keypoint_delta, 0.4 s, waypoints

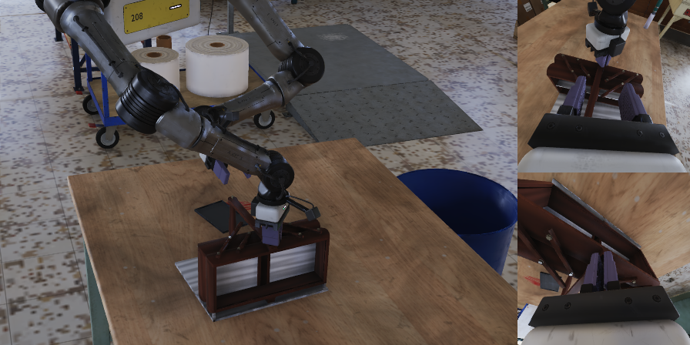R 53 991 1572, 0 100 0, -31 1 -95, 6. L -33 897 1711, 49 36 -79, -85 0 -53, 54. Base. Camera 1174, 1 46 89, 100 -2 0

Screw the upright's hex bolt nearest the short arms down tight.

R500500501512500480490500519 L500500500 B500500500
